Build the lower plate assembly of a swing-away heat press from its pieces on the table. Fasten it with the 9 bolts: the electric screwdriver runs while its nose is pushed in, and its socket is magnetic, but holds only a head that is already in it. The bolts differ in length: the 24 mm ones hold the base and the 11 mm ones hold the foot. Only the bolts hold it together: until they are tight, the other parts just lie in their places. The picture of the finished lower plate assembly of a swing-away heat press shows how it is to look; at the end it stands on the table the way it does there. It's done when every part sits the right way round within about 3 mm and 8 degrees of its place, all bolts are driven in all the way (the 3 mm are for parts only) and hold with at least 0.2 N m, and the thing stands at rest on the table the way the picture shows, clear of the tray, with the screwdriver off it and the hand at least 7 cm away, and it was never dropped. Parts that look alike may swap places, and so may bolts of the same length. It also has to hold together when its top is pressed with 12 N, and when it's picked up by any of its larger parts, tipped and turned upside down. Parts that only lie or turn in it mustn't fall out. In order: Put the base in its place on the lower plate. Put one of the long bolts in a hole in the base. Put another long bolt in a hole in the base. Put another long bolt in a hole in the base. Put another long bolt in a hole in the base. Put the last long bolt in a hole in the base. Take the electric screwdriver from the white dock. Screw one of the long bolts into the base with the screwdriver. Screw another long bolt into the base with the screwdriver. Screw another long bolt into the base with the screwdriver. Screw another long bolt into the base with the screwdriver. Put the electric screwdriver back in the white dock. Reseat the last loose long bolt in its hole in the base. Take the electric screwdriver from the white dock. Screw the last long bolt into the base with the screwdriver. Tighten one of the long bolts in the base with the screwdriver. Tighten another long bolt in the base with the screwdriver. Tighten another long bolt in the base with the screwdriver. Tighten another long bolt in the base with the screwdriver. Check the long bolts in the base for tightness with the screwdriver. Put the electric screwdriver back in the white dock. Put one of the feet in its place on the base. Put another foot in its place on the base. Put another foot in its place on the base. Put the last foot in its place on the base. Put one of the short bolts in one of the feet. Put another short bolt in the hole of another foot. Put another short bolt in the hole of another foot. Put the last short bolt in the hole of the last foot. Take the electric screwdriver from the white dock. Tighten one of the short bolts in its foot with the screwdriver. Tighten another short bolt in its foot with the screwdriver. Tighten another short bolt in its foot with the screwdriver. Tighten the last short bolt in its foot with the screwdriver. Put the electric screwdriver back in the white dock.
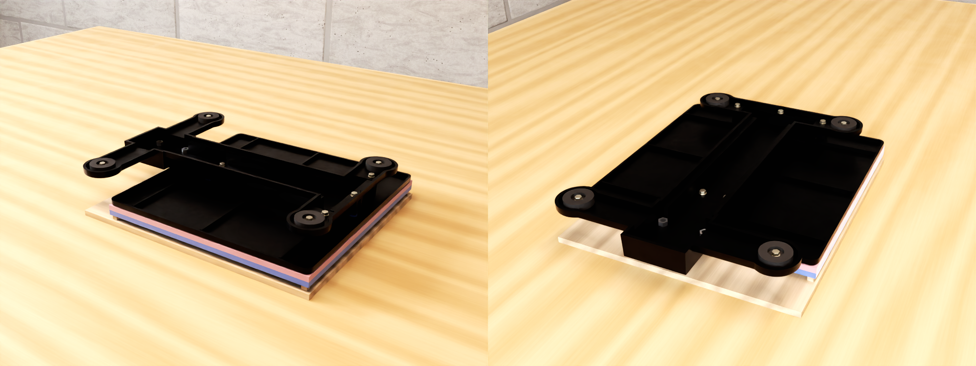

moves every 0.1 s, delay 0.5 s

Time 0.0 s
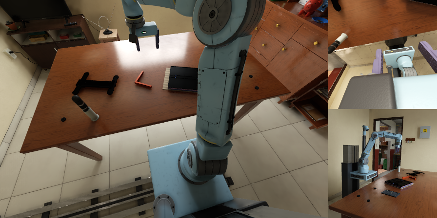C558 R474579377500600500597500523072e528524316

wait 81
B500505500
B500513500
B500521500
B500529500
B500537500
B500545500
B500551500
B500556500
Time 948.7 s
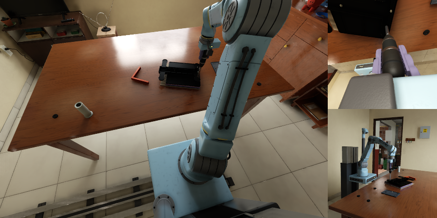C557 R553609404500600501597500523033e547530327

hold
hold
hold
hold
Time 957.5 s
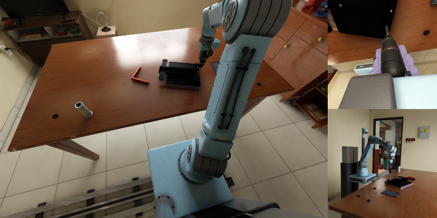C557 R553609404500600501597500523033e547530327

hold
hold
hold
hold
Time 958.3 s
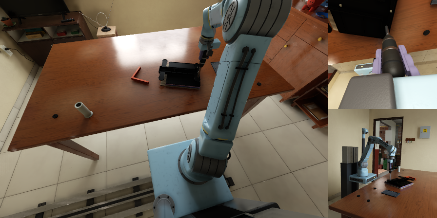C557 R553609404500600501597500523033e547530327

hold
hold
hold
hold
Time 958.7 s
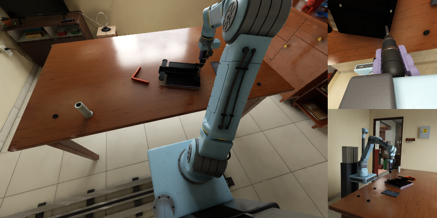C557 R553609404500600501597500523033e547530327

hold
hold
hold
hold
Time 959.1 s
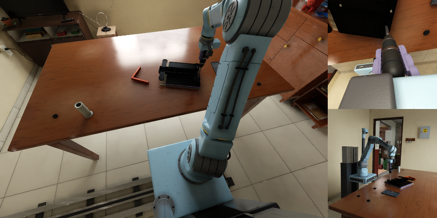C557 R553609404500600501597500523033e547530327

hold
hold
hold
hold
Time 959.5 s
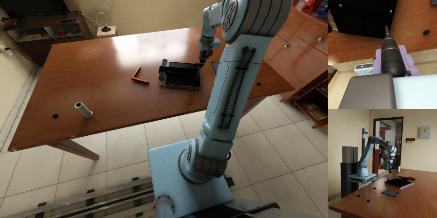C557 R553609404500600501597500523033e547530327

hold
hold
hold
hold
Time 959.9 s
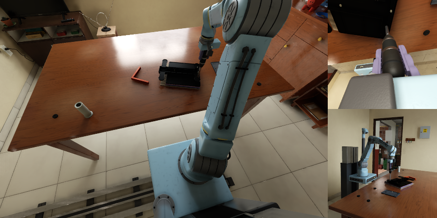C557 R553609404500600501597500523033e547530327

hold
hold
hold
hold
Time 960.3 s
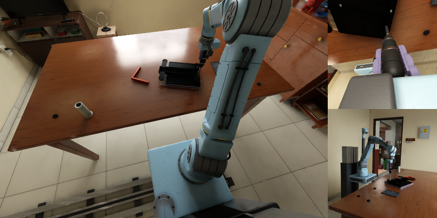C557 R553609404500600501597500523033e547530327

hold
hold
hold
hold
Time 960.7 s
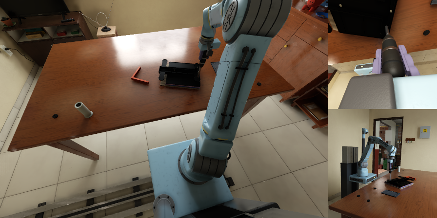C557 R553609404500600501597500523033e547530327

hold
hold
hold
hold
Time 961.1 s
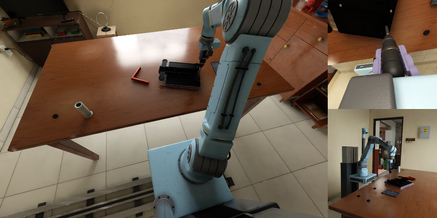C557 R553609404500600501597500523033e547530327

hold
hold
hold
hold
